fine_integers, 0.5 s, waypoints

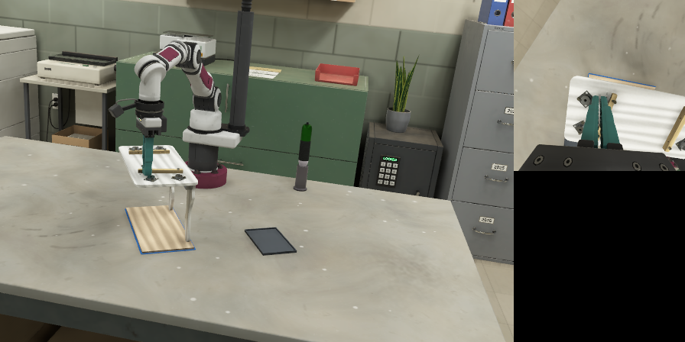R 534 2 207, 0 0 -100, -80 -61 0, 3. Camera 1778 473 669, -94 -15 -32, -19 98 9
53393,221,20689,28111,-13942,46,299

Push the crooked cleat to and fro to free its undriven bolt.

53435,247,20550,28100,-13943,37,641
